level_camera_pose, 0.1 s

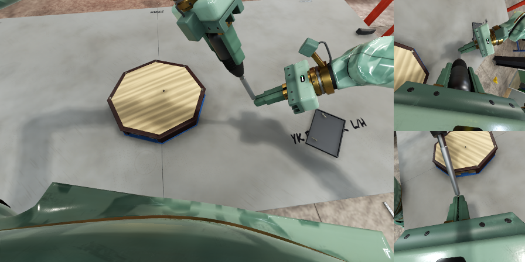R 167 362 263, -73 68 10, 14 1 99, 2. L 66 231 278, 56 82 -8, 56 -45 -70, 36. Base. Camera 487, 0 90 43, 100 0 0
R542590316427568510514501599002 L516558319556582492556455430036 B500500500

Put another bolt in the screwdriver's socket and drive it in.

R542590316427568510514501599000 L516558319557582492556455430014
